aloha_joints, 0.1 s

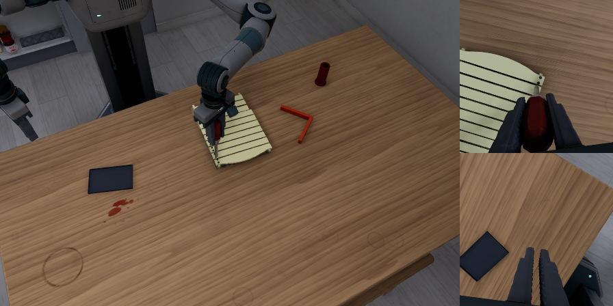R joints 112 70 -109 121 -82 88 -61, 484 -399 217, 0 0 -100, -94 -35 0, 10. L joints 80 23 -76 81 -102 99 77, 694 115 152, 2 1 -100, 35 -94 0, 32. Torso joints 672. Base. Camera 1363 -198 1133, -50 27 -82, 46 89 2
[1.403, 0.394, -1.321, 1.421, -1.784, 1.720, 1.340, 0.25, 1.959, 1.225, -1.896, 2.106, -1.437, 1.541, -1.069, 0.07, 0.672, 0.000, 0.000, 0.000]

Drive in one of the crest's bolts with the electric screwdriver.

[1.404, 0.394, -1.320, 1.420, -1.783, 1.720, 1.339, 0.00, 1.959, 1.226, -1.896, 2.106, -1.438, 1.540, -1.068, 0.08, 0.673, 0.000, 0.000, 0.000]
